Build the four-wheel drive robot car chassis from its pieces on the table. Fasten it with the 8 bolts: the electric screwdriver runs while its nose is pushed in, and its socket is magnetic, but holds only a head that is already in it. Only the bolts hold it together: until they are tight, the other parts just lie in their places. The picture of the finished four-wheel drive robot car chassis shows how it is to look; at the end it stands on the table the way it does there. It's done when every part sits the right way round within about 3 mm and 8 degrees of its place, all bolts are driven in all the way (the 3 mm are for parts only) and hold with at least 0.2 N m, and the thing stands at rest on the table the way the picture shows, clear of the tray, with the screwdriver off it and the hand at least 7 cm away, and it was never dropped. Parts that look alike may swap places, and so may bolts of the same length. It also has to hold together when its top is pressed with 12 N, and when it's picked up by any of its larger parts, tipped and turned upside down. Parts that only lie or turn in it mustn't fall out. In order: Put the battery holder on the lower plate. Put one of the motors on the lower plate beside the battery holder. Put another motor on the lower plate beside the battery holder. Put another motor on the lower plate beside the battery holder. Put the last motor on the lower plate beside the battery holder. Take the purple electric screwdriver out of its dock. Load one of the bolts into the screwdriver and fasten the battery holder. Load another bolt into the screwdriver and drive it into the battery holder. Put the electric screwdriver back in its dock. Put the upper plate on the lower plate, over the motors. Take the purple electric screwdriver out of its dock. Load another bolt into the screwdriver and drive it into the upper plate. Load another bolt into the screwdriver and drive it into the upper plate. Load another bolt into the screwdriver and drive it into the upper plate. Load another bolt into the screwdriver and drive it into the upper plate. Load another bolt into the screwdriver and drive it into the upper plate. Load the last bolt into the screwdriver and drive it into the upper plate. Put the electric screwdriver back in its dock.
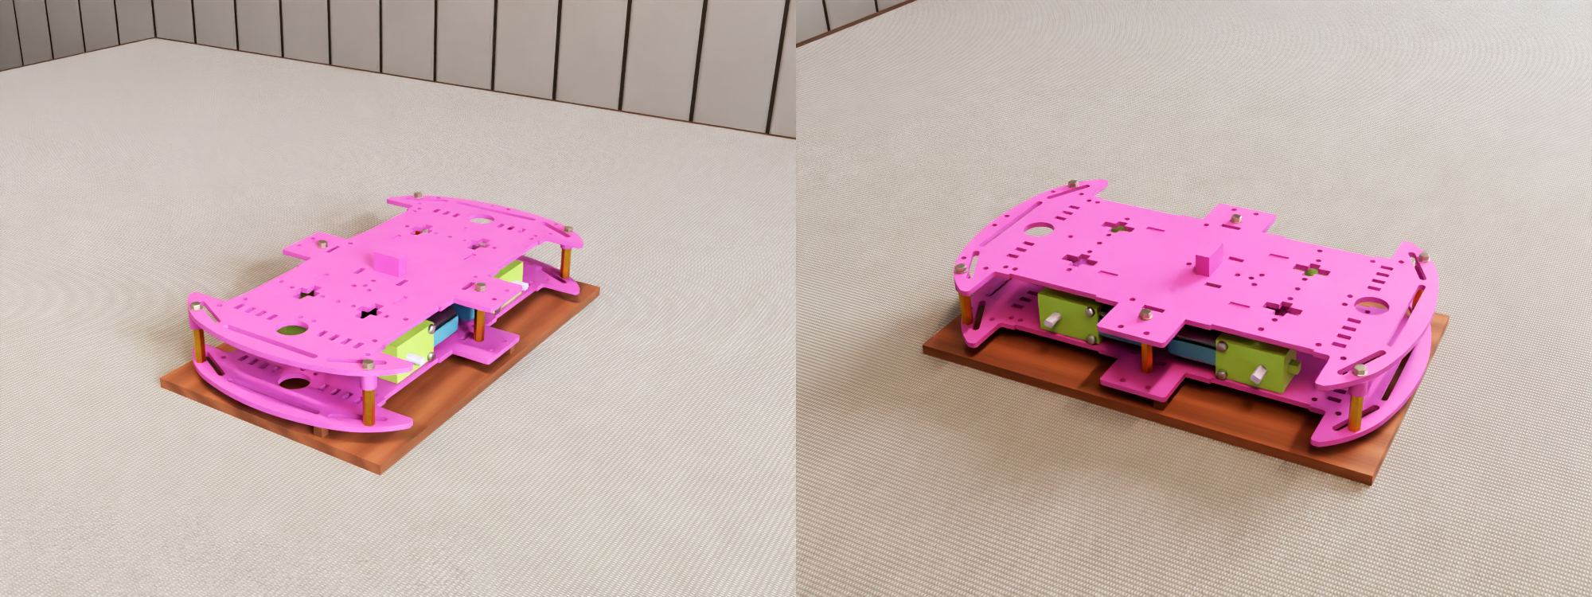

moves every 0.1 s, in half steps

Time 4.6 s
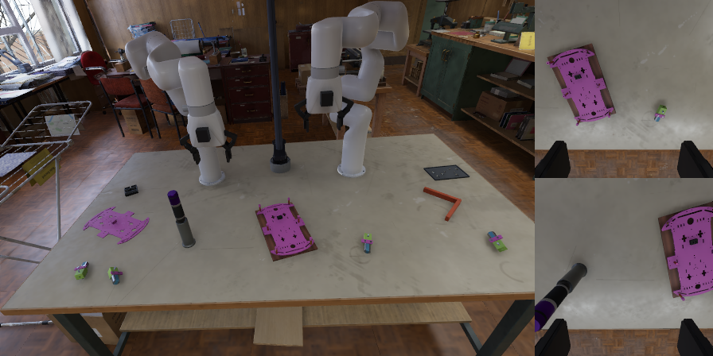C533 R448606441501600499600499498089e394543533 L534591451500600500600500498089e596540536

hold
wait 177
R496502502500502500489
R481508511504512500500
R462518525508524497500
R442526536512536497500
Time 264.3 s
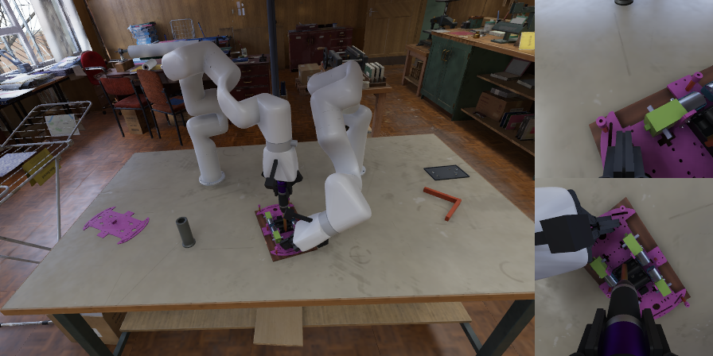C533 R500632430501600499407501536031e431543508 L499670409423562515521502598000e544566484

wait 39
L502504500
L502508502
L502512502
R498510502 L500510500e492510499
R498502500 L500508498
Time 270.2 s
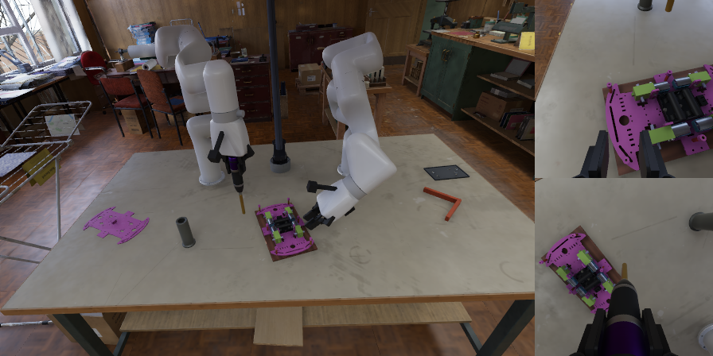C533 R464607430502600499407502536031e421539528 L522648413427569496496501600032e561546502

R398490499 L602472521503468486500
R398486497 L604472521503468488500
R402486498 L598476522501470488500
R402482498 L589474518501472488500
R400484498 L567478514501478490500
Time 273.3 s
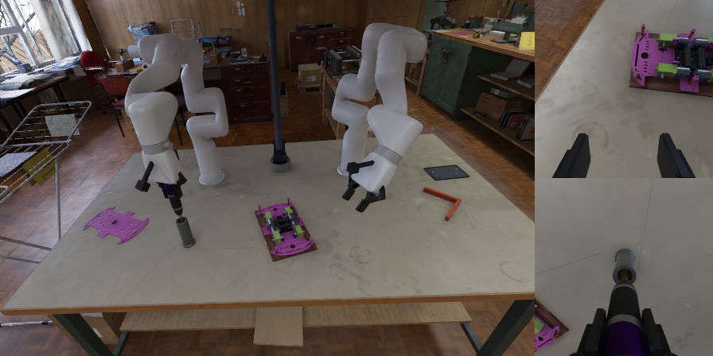C533 R414627428501600500407501536031e417539532 L554640420443578475462502592060e599540524

R500542500
R500530498
R500520498
R500518500
hold
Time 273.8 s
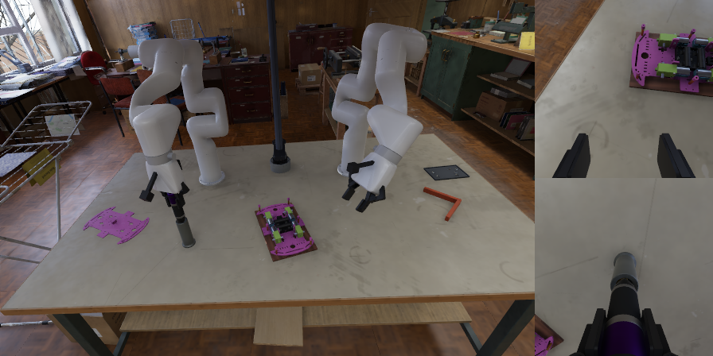C533 R413634427501600499407502536031e417539529 L554640420443578475462502592060e599540524

hold
R500498500
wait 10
R500500500500500500529
hold
hold
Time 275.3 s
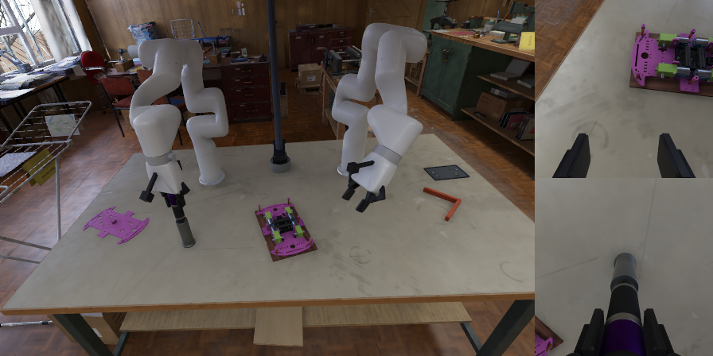C533 R413634427501600499407502536039e417539529 L554640420443578475462502592060e599540524

hold
hold
hold
R500500500
R500486500
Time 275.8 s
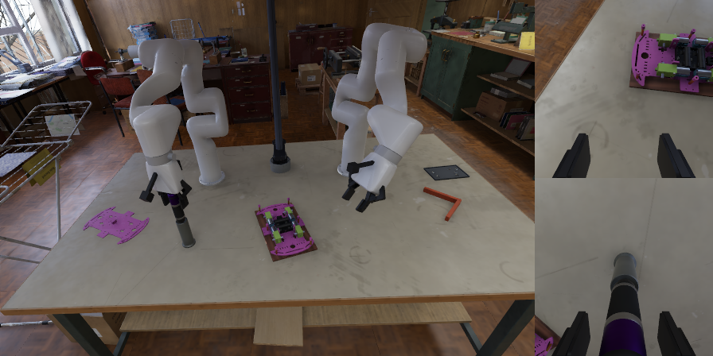C533 R413634427501600499407501536060e417539529 L554640420443578475462502592060e599540524

R502466498
R502440496
R502426502
R486418507
R467428512502502502474
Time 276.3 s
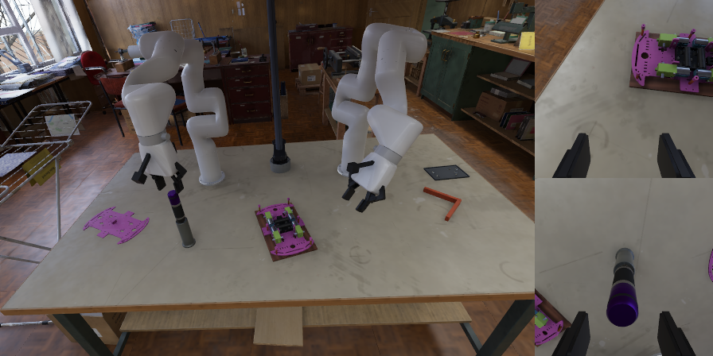C533 R412617428501600499407501536060e417539534 L554640420443578475462502592060e599540524

R435458522
R416490527502502500500
R400514539
R404518540500502500500
R416522535
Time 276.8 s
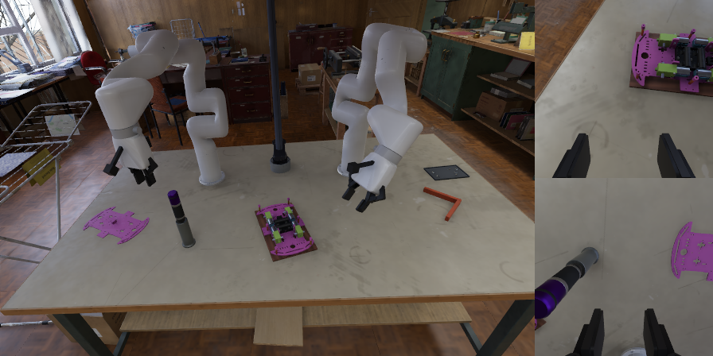C533 R389616437501600500408501538034e416539539 L554639420443578475461502592060e599540525

R434520526500502500500
R449520517500502502500
R457520515
R451528517
R433532520498502500500
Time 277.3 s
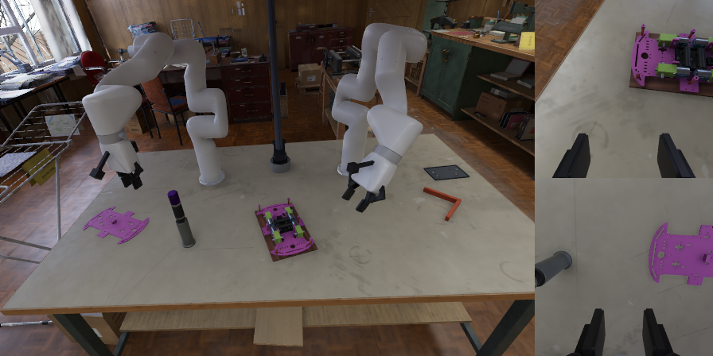C533 R375622442500600500408500539034e416539539 L554639420443578475462502592060e599540524

R425542525
R425546523500502500500
R443540520
R459530517500502502500
R465526514
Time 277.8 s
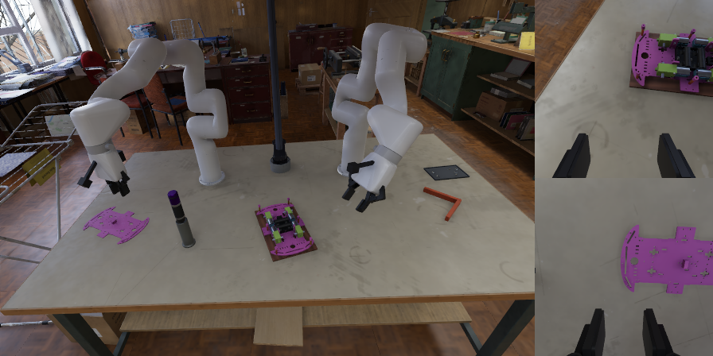C533 R360632447500600500409500540034e414539534 L554639420443578475462502592060e599540525

R459534517
R443546520498502500500
R435558522
R430564529500502500500
R430564527500502502500
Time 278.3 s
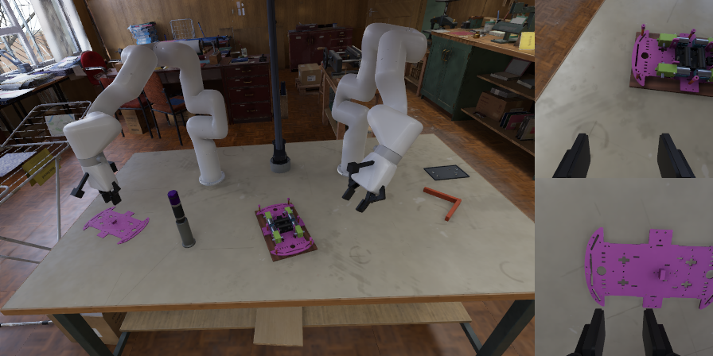C533 R343646453500600500409500541034e410539524 L554639420443578475461502592060e599540525

R434566526
R439562524498502502500
R449554519
R463540510
R478522503
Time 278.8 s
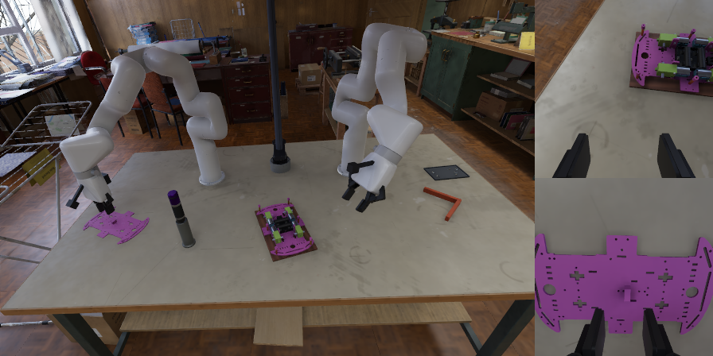C533 R330660458500600500409500542034e404543510 L554640420443578475461502592060e599540525

hold
hold
hold
hold
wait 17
R502510502500502500500
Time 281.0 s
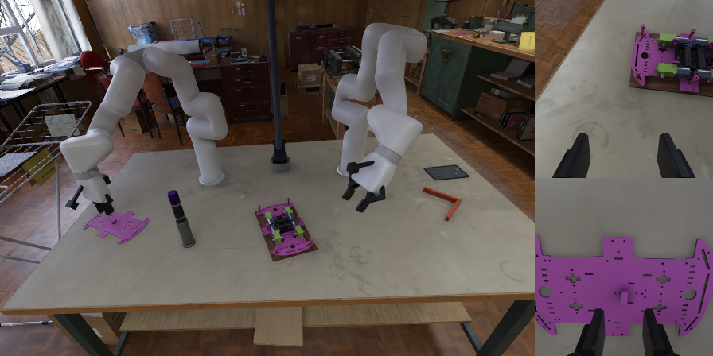C533 R330660458499600499409500542034e403543509 L554640420443578475462502592060e599540524

R502526506500504498500
R505542510502504498500
R501546508
R500546504
R498544504
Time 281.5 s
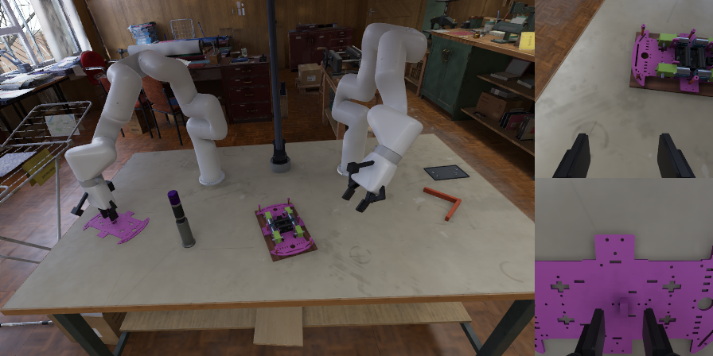C533 R330670459500600500410500544034e401546504 L554639420443578475462502592060e599540525

R500534502
R502522502
R500510502
R500504500
hold
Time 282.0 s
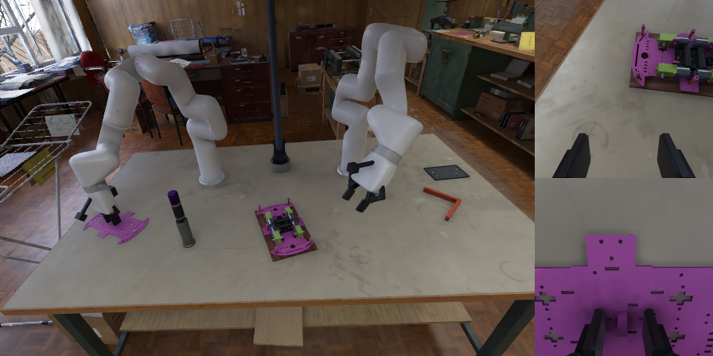C533 R330675460500600500410500544034e399547501 L554640420443578475462502592060e599540524

hold
R500500500500500500466
hold
hold
hold
